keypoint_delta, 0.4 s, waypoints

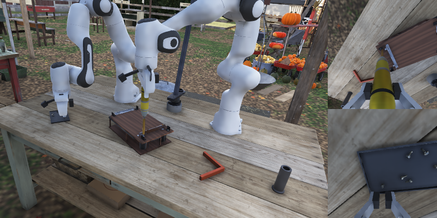R -511 612 1125, 0 100 0, -34 0 94, 9. L -50 347 871, 2 100 0, -25 1 97, 34. Camera 648, 3 43 90, 100 -8 0

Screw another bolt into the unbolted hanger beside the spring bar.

R501509502503500496499500504 L499504499509500468492501533
